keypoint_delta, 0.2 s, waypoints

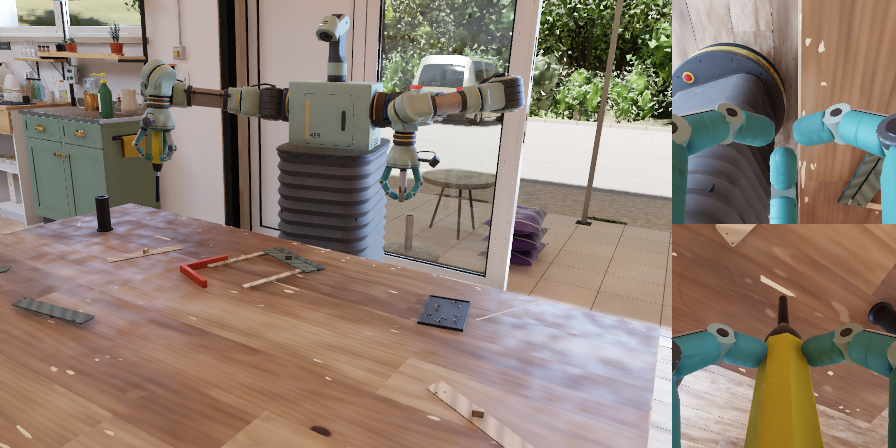R -507 297 1564, -7 100 -5, -85 -4 53, 25, tips 0 -20 132, 18 10 132, -18 10 132. L 183 360 1419, 0 100 0, -7 0 -100, 14, tips 0 15 133, 13 -8 133, -13 -8 133. Base. Camera 536, 1 29 96, 100 -3 0

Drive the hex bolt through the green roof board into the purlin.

R553508480487498505512500489t500508495i485492490m513493491 L500500500501500503500500494t500500500i500500500m500500500 B500500500
